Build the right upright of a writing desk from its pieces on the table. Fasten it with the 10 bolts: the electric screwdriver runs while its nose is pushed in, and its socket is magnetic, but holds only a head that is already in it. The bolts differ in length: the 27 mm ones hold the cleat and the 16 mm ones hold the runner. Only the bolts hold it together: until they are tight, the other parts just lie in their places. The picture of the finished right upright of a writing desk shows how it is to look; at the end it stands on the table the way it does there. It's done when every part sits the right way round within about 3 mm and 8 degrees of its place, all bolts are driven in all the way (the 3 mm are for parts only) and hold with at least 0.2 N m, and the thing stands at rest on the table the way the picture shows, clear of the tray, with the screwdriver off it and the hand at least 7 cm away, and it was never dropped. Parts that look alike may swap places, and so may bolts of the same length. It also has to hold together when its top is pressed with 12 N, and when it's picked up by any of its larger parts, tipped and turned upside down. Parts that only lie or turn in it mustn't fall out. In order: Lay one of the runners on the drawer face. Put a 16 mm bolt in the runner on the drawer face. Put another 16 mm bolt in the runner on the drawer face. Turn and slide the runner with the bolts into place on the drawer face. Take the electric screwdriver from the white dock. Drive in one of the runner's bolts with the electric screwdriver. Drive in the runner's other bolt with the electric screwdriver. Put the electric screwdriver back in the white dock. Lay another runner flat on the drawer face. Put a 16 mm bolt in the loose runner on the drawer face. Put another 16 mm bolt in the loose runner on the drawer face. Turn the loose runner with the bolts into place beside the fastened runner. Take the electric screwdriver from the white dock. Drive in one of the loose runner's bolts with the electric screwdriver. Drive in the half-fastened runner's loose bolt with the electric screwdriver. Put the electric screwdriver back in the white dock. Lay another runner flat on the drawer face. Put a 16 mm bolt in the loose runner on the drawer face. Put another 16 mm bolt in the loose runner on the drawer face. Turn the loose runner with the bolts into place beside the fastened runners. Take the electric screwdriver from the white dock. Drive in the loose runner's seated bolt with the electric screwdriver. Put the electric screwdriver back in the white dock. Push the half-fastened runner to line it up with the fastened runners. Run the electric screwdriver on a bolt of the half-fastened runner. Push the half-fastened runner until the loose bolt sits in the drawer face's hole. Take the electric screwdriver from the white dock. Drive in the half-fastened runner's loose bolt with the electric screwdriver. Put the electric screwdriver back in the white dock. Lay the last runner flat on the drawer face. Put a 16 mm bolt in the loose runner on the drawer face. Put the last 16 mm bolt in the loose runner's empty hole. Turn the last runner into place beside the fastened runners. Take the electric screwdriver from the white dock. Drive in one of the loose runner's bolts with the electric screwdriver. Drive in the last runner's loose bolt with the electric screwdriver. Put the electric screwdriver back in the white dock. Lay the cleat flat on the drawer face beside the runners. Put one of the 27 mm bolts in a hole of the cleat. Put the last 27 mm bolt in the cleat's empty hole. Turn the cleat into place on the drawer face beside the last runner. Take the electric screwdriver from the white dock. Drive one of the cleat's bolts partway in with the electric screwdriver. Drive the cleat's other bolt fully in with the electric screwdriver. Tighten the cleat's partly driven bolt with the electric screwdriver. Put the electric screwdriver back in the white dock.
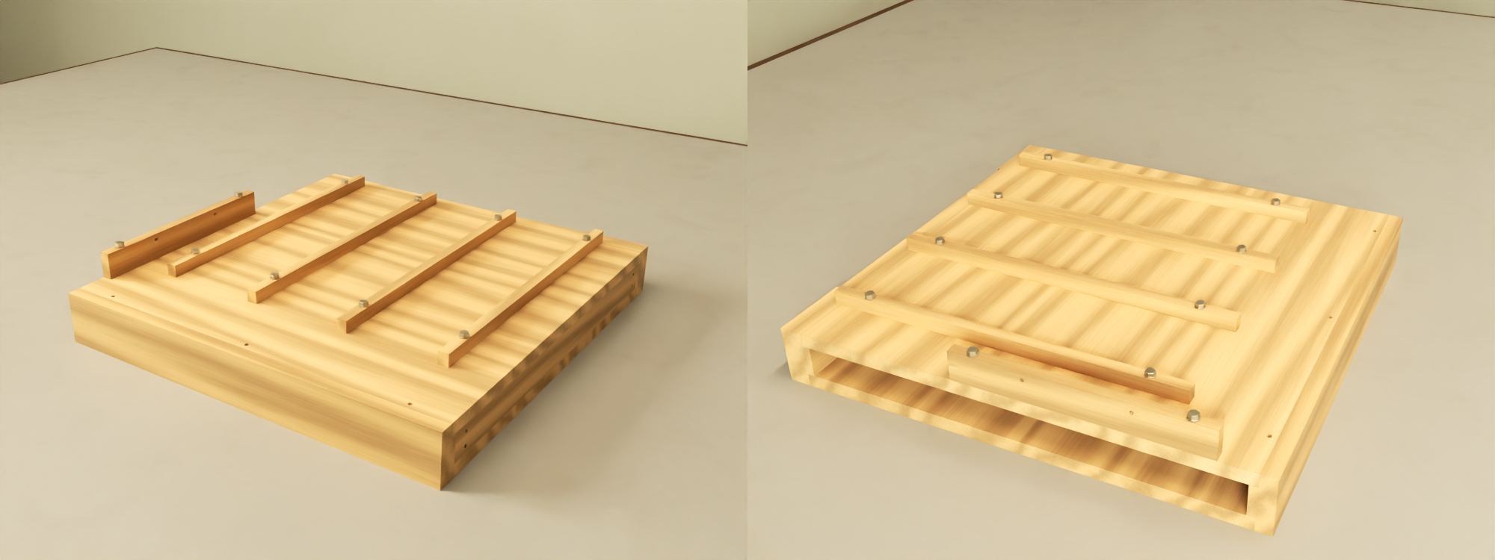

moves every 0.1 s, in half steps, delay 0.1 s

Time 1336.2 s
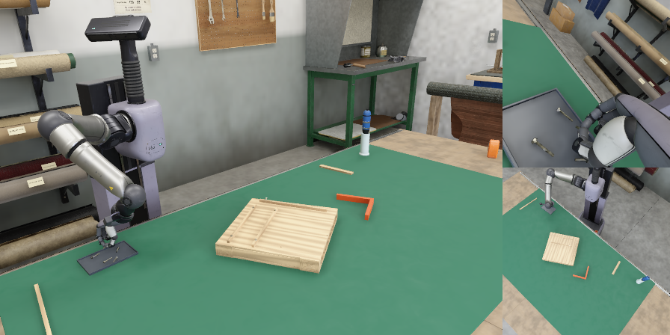C522 R386659501488597481416500553000t515534590i516545592m505537557r491535551e361569518

Re455558493
Re462554496
hold
hold
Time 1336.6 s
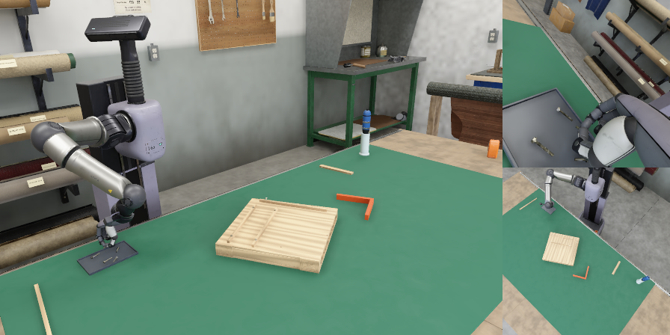C522 R386659501489598481415500553000t515534590i516545592m505537557r491535551e354577517

hold
hold
hold
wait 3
R501484502
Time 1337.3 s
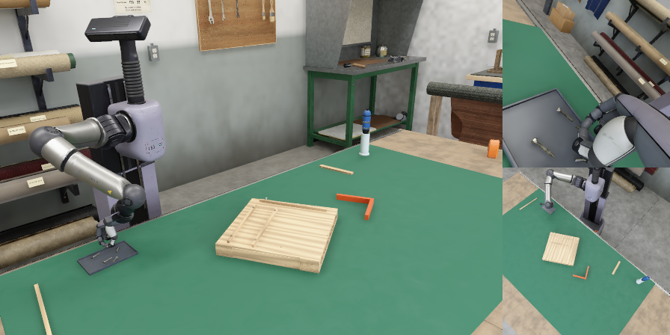C522 R386659501488597481416500553000t515534590i516545592m505537557r491535551e353580517

R500456500
R502428499500502500500i500498499e476482511
R506410498500506500500e483464513
R510414497502514499500e497454513
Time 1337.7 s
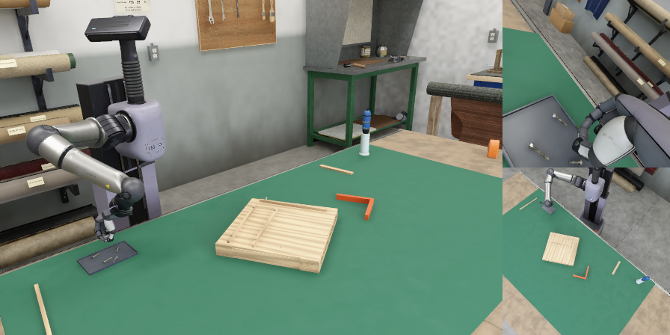C522 R386652501489598481416501554000t515534590i516545591m505537557r491535551e351579518

R517436493501524498500
R522462488503532497500
R526482487503536495500
R525492485503536495500
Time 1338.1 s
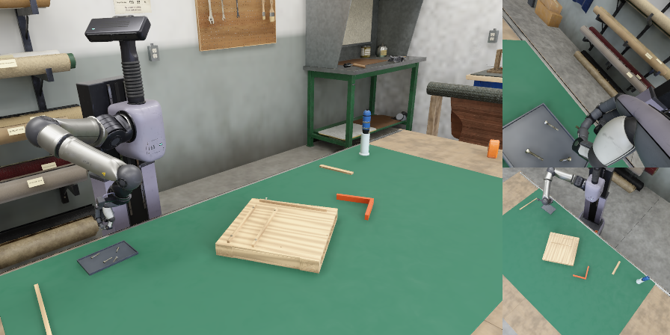C522 R389643500488598484423501564000t515534590i516545591m505537557r491535551e351573520

R525496485503536495500
R525498485503536495500
R526500483503536495500
R525500483503536495500
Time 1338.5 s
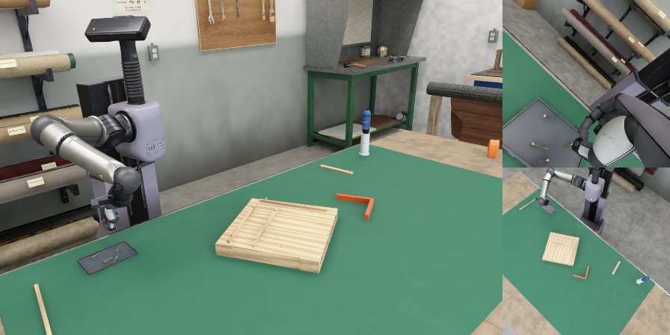C522 R392642497487598488438502578000t515534590i516545591m505537557r491535551e355572519

R525498483503536495500
R525496485503536495500
R523498486502538493500
R523498486502538493500
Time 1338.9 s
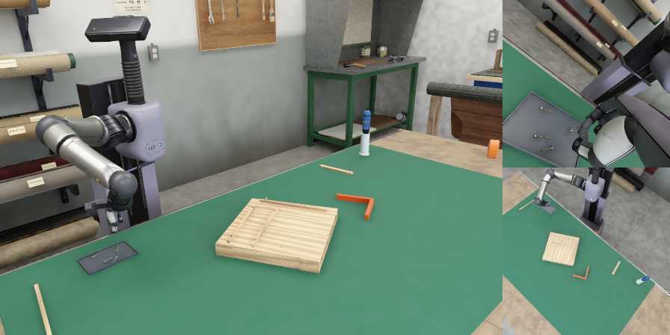C522 R396642495488599492454501589000t515534590i516545591m505537557r491535551e359572518

R523498486502536493500
R523498486503536495500
R525498485503536495500
R525500485501536496500
